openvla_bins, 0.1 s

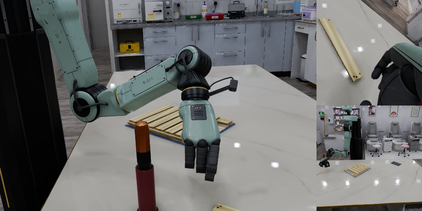R 110 153 723, 4 94 33, -3 33 -94, 30, tips 21 22 129, 22 90 130, 8 53 89, -13 48 80. Base. Camera 445, -5 -95 -32

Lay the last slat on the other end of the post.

140 132 117 129 141 133 67 128 128 128 128 128 128 128 128 128 128 128 128 128 128 128
